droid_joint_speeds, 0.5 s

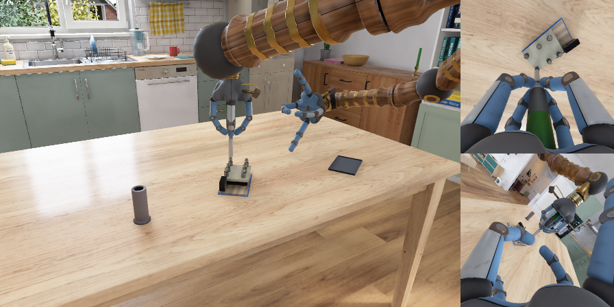R joints 54 50 -74 51 138 -94 -14, 714 -283 193, 0 100 0, 100 0 0, 19, tips 0 -19 162, 146 0 157, 0 20 163, -146 0 158. L joints 8 71 -80 63 69 -91 8, 789 -42 162, -1 2 -100, -71 70 2, 18, tips 0 20 176, 18 0 176, 0 -18 175, -19 0 176. Torso joints 382. Base. Camera 19 726 524, 66 -65 -38, -70 -71 0

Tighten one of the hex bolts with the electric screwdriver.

[0.00, 0.00, 0.00, 0.00, 0.00, 0.00, 0.00, 0.90, 0.000, 0.000, 0.000, 0.000, 0.000, 0.000, 0.000, 0.000, 0.000, 0.000, 0.000, 0.000, -0.01, -0.02, -0.01, -0.01, -0.03, 0.02, 0.00, 0.98, 0.000, 0.003, 0.004, -0.002, -0.002, -0.002, 0.000, -0.003, 0.004, 0.002, 0.000, -0.002, 0.000, 0.000, 0.000, 0.000]
